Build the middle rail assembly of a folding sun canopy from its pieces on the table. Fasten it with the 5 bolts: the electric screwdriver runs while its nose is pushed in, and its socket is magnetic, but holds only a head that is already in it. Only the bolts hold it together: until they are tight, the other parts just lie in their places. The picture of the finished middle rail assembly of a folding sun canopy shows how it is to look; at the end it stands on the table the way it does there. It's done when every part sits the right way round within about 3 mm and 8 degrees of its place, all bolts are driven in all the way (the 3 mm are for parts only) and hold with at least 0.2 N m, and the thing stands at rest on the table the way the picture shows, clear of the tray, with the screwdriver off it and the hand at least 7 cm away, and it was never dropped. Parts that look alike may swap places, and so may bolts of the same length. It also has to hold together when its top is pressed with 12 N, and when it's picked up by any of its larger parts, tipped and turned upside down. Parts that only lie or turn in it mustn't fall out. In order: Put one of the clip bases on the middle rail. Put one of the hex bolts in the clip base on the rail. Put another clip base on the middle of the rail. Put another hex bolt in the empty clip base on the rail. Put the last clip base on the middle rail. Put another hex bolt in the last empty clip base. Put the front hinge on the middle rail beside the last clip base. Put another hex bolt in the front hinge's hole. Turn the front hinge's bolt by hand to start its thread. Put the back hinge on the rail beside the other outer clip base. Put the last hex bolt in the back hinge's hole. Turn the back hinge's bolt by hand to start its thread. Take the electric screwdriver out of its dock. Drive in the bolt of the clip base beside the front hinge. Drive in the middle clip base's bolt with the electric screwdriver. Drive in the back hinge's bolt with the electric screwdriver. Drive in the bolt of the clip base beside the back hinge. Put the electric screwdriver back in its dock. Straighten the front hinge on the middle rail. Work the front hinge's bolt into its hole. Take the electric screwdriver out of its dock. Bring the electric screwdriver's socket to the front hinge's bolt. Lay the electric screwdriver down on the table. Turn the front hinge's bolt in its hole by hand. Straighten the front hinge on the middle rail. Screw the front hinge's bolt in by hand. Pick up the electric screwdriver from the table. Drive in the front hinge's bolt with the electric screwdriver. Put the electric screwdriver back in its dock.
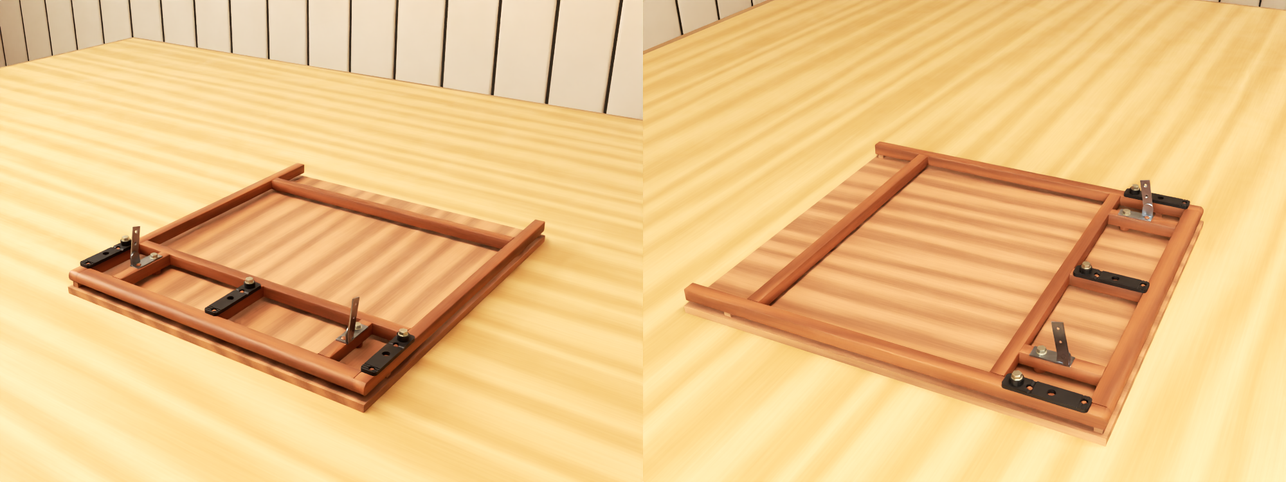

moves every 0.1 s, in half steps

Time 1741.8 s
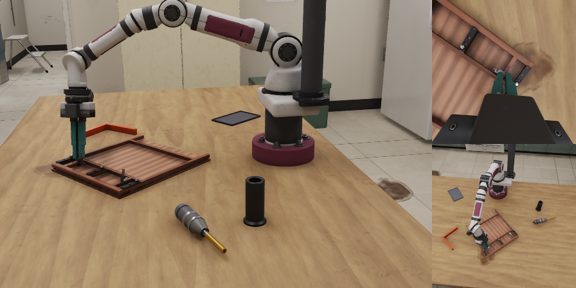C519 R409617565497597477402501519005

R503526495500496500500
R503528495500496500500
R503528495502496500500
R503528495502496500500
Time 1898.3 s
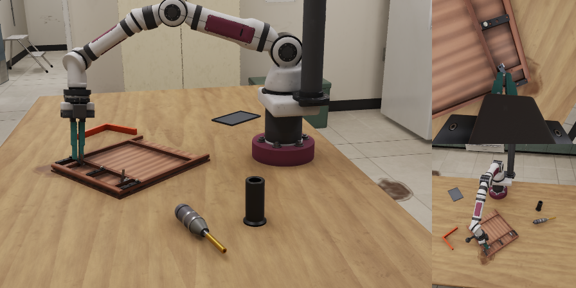C519 R409617564496597478410486459005

R505530495500496498500
hold
R505530495500494498500
hold
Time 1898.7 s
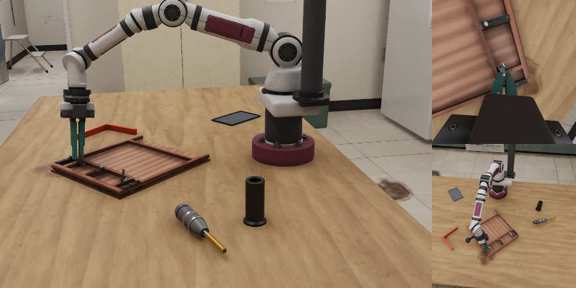C519 R409617564496597477411486457005

hold
R503530495500496500500
hold
hold
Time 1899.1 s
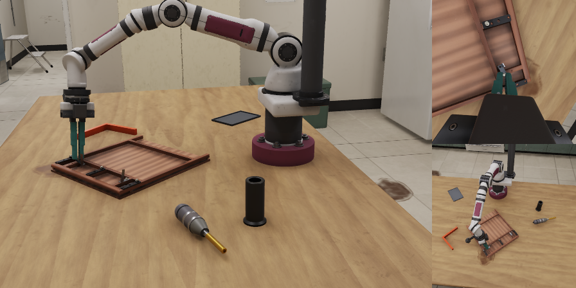C519 R409617564496597477411486456005

hold
hold
R503530495502498498500
hold
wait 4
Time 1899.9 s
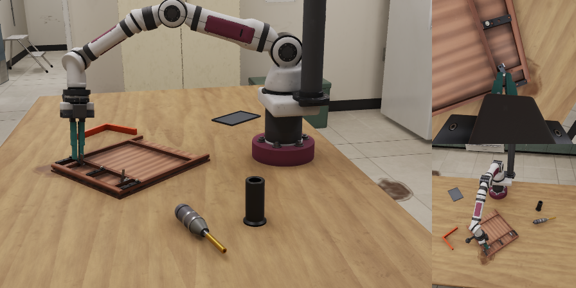C519 R409617564496597478412487455005

hold
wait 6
R505524495500498500509
R505516497
R506510499501510496500
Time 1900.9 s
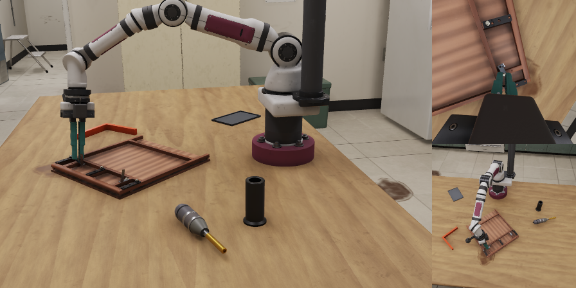C519 R409617564496597478411486456006

R506508499500532490500
R506508499499538487500
R506510499500524492500
hold
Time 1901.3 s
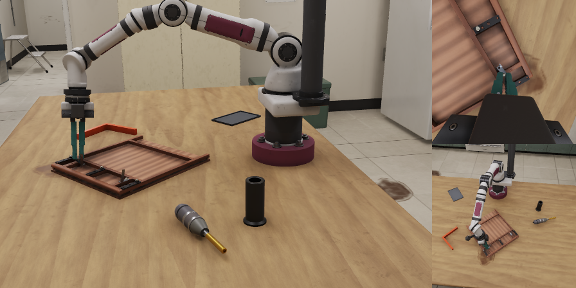C519 R409617564496597478404490474005

hold
hold
R504510499500500498490
hold
hold
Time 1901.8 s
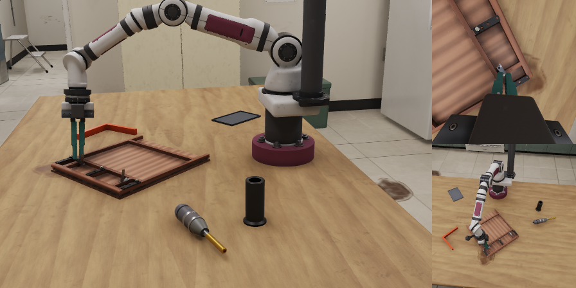C519 R409617564496597478404490475005

hold
hold
R504512499
R504514499
R504518499
R505520497
R505524497
R505526495
R505528495
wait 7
R505528495500498498500
R505528495500496498500
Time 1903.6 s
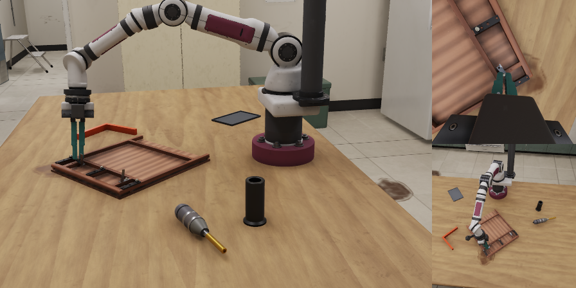C519 R409617564496597477404490475005

hold
R505528495500496498500
hold
R505528495500496498500
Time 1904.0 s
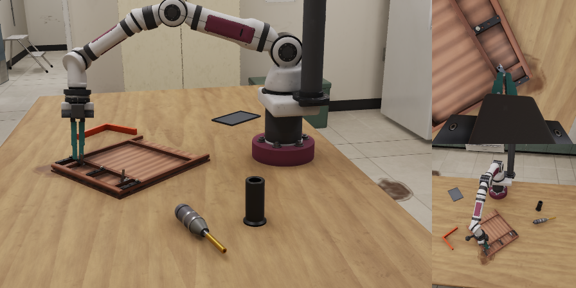C519 R409617564496597477404490473005

hold
R505528495502496498500
hold
R503528495500496500500
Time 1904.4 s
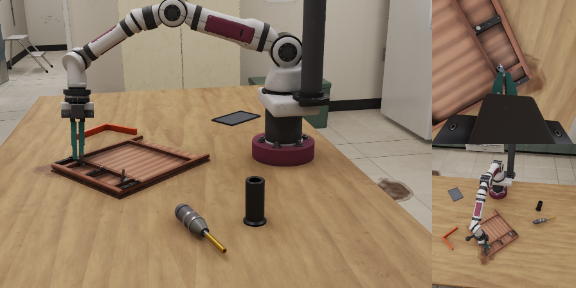C519 R409617564496597478405490472005

R503528495500496500500
hold
R503528495502496498500
hold
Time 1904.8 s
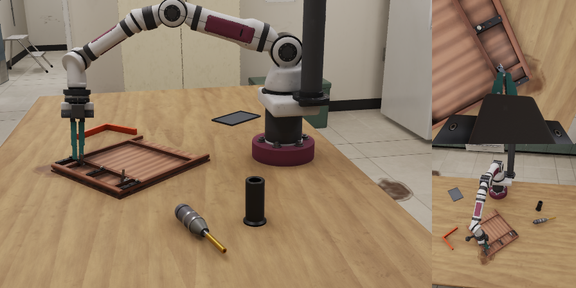C519 R409617564497597478405490470005

R503528495500496500500
R503528495500496500500
R503528495500494500500
hold
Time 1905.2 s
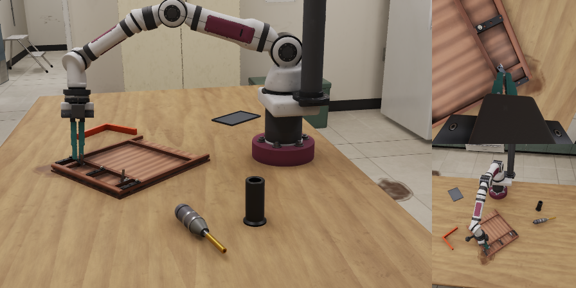C519 R409617564496597477406489469005

hold
R505528495502496500500
hold
R505528495502496498500
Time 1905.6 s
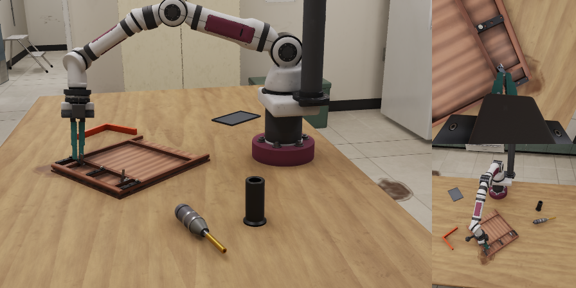C519 R409617564496597477406488468005

hold
R505528495502494498500
hold
R505528495500496500500
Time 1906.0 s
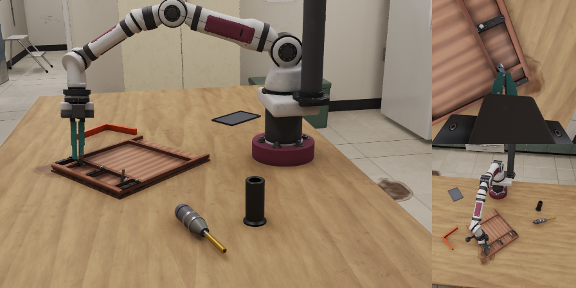C519 R409617564496597478407489466005

R505528495500496500500
hold
R505528495502496498500
R505528495502494498500
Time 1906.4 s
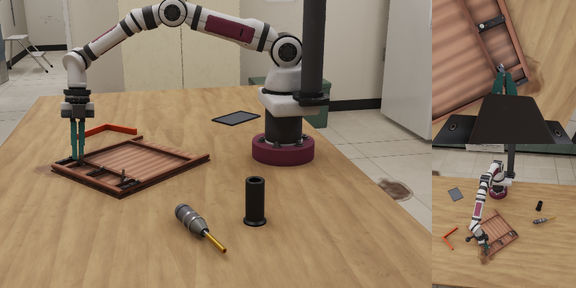C519 R409617564496597477407488465005

hold
hold
R505528495500496500500
hold
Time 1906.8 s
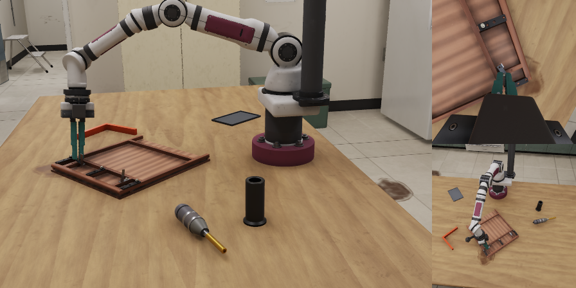C519 R409617564496597477408487463005

R505528495502494498500
hold
hold
R505528495500496500500
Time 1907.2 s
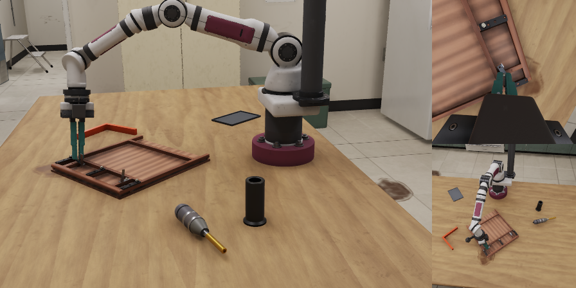C519 R409617564496597478408488462005

hold
hold
R505528495502496498500
R505528495502494498500
hold
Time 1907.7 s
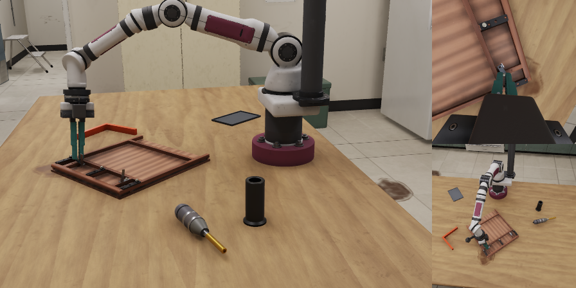C519 R409617564496597478409487460005

R505528495500496500500
R505528495500496500500
hold
R505528495502494498500
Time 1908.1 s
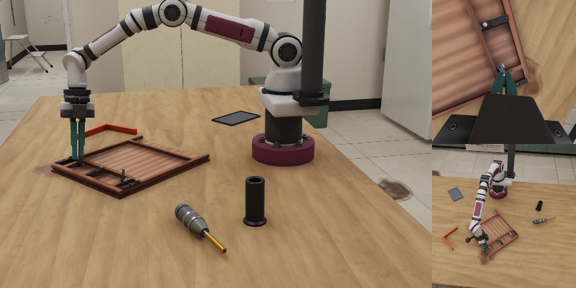C519 R409617564496597477410487459005

hold
hold
R505528495500496500500
hold
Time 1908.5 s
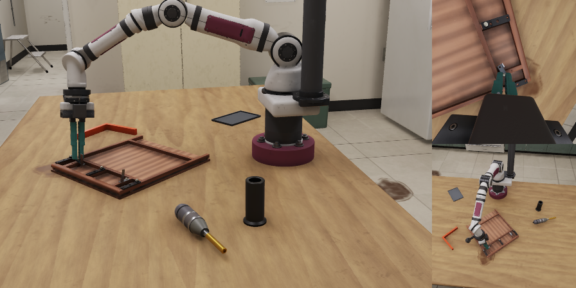C519 R409617564496597477410486458005

R505528495502496498500
R505528495502494498500
hold
hold
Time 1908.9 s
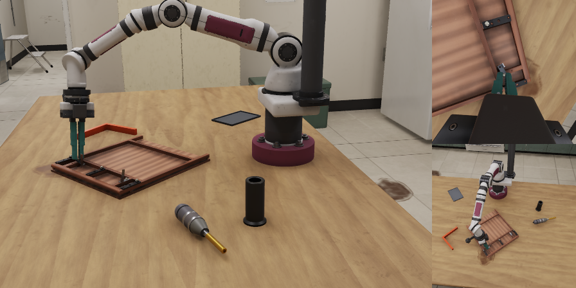C519 R409617564496597477411486456005

R505526495500496500500
hold
R505528495502496498500
R505528495502494498500
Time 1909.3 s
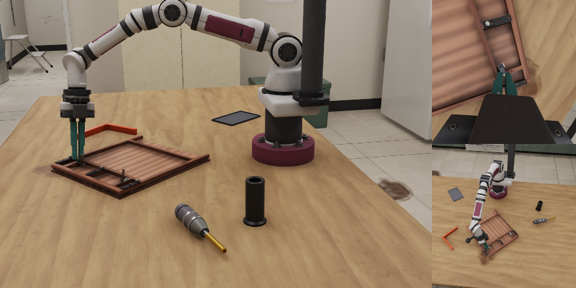C519 R409617564496597477412486455005

hold
hold
R505528495500496500500
hold
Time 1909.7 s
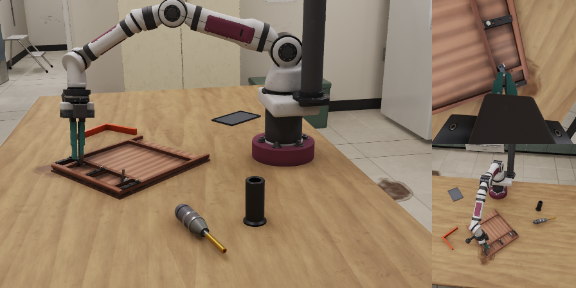C519 R409617564496597477413485453005

R505526495502496498500
R505526495502496498500
hold
R505526495500494500500
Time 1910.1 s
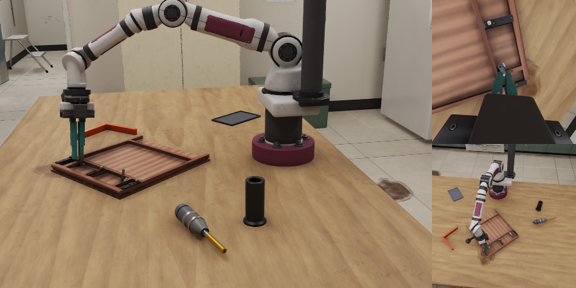C519 R409617564496597477413485452005

hold
hold
R505528495502496498500
hold
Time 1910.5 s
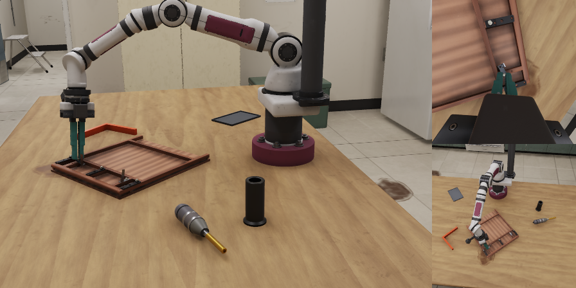C519 R409617564496597477414485451005

hold
R505528495500496500500
R505528495500494500500
hold
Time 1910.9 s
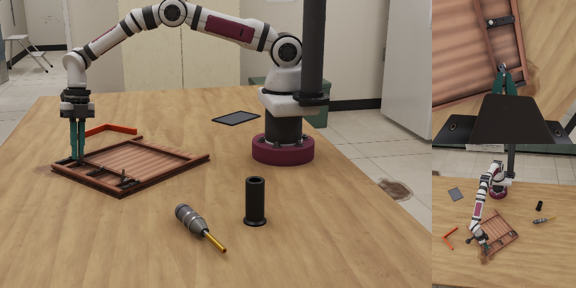C519 R409617564496597477415484449005

R505528495502496498500
R505528495502496498500
hold
R505528495500496500500
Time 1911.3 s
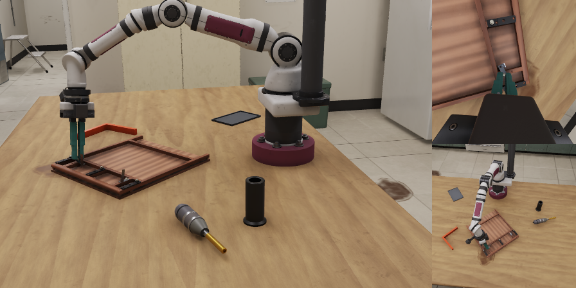C519 R409617564496597478416485448005

hold
R505528495502496498500
hold
hold
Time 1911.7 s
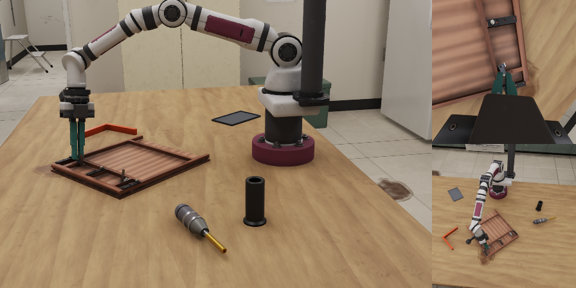C519 R409617564496597478416485447005

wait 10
R505526495500498498509
R505518497
R506510499500502498500
R506508499500526492500
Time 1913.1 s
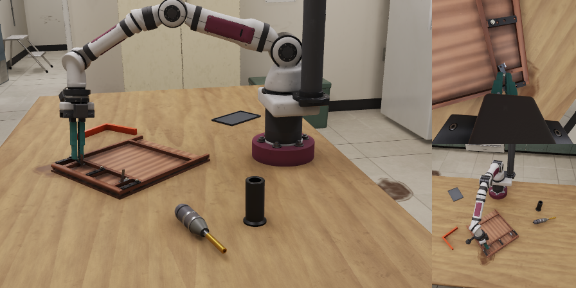C519 R409617564496597477416484447006

R506508499499550485500
R506508499499542487500
R506508499499520494500
hold
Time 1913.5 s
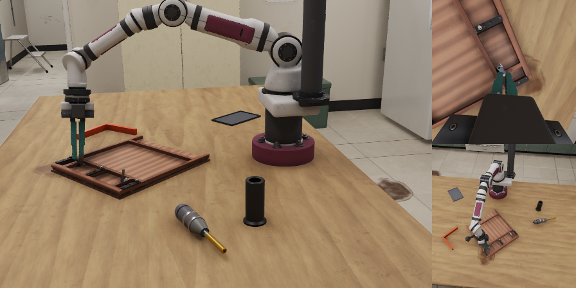C519 R409617564496597477405489470005

hold
hold
R504508499500498498490
hold
hold
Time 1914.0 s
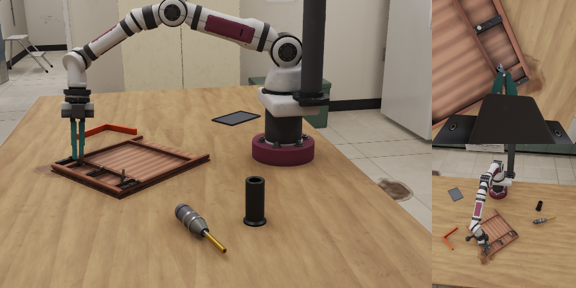C519 R409617564496597477405489470005

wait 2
R504512499
R505516497
R505520497
R505524497
R505526497
R505528497
hold
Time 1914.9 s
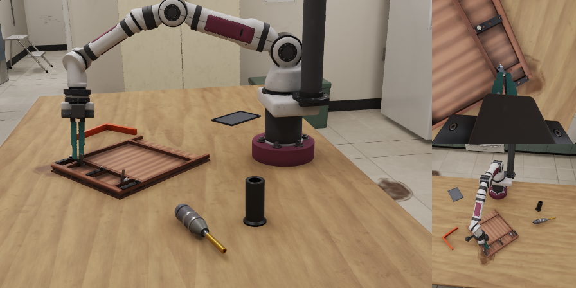C519 R409617564496597477405489470005

hold
R505528497502500498500
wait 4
R505528495
R505528495502498498500
hold
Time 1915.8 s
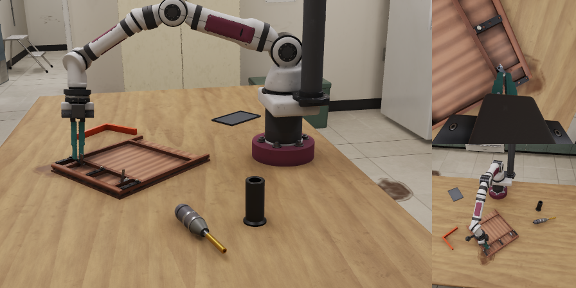C519 R409617564496597478405489470005

R505528495500496498500
hold
R505528495500496498500
R505528495502496498500
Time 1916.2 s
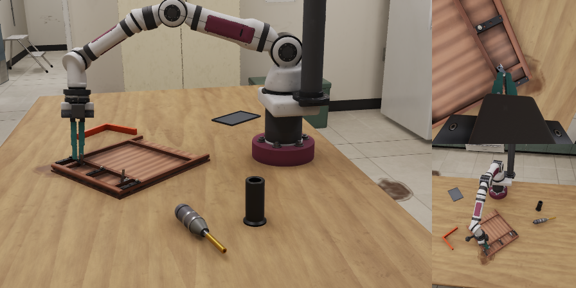C519 R409617564496597477406489469005

hold
R505528495500496500500
R505528495500496500500
R505528495502496498500
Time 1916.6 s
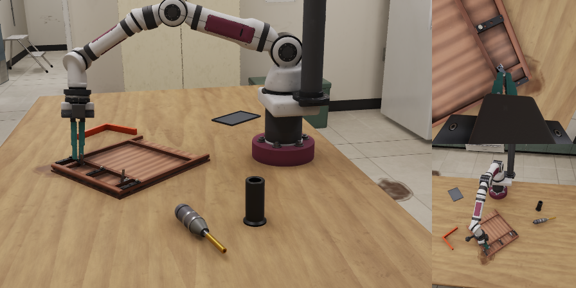C519 R409617564496597477406488468005

R505528495502496498500
hold
R505528495500496498500
hold
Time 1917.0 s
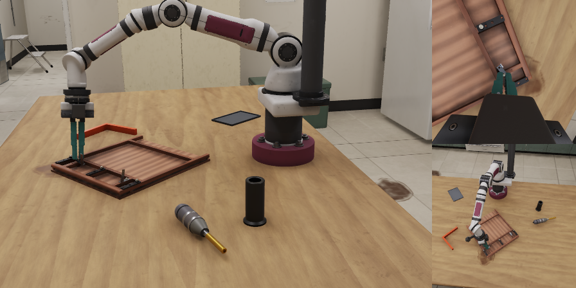C519 R409617564496597477406489467005

R505528495502496500500
R505528495502496500500
R505528495500494498500
hold
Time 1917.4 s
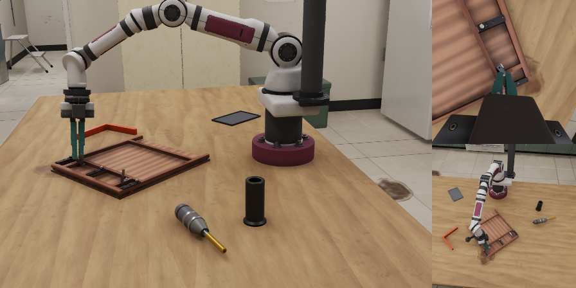C519 R409617564496597477407488465005

hold
R505528495502496500500
hold
R505528495502494500500
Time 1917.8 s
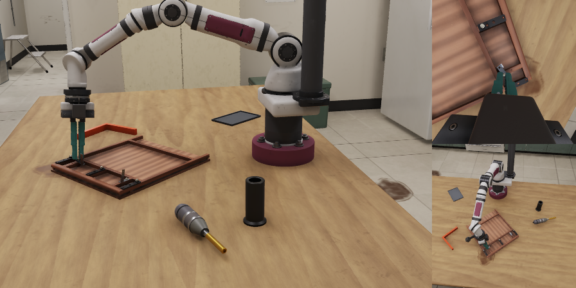C519 R409617564496597477408488464005

hold
hold
R505528495500496498500
hold
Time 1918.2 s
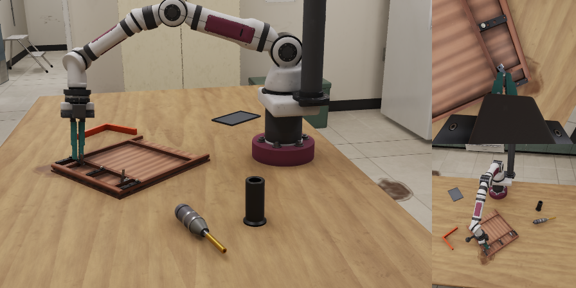C519 R409617564496597477408487462005

R505528495502494498500
hold
hold
R503528495500496500500
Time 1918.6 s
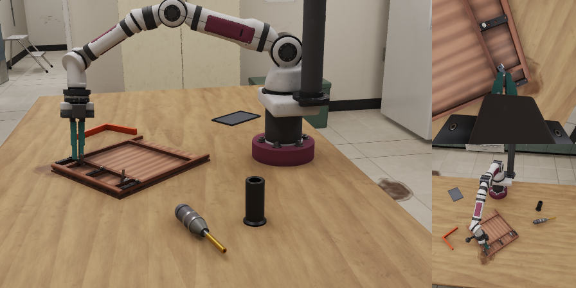C519 R409617564496597478409487461005

hold
R505530495500496500500
hold
R505530495502494498500
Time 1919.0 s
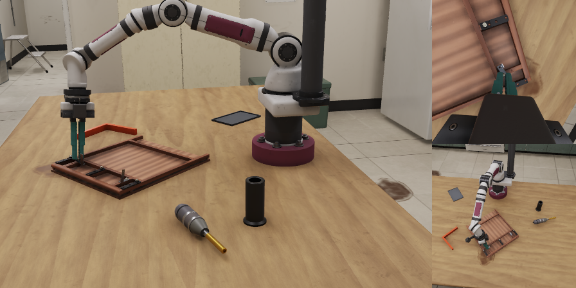C519 R409617564496597477409487460005

R505530495502494498500
hold
hold
R505530495502496500500
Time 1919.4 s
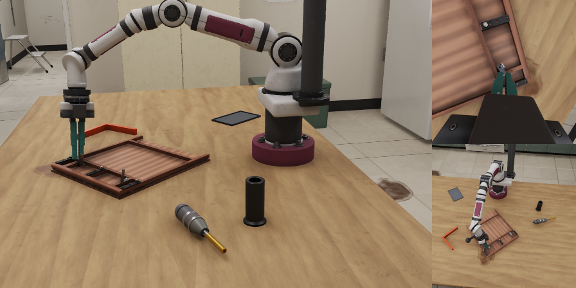C519 R409617564496597477410487458005

hold
R505530495500494498500
R505530495500494498500
hold
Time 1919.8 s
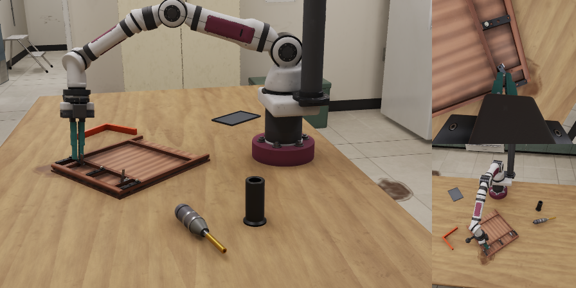C519 R409617564496597477411486457005

R505528495502496500500
hold
R505528495502496498500
R505528495500494498500
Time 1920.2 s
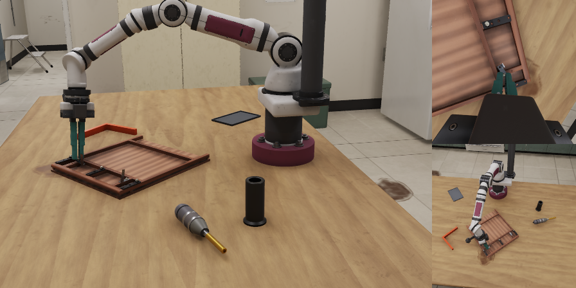C519 R409617564496597478412486455005

hold
R507528495
R507528495502496500500
hold
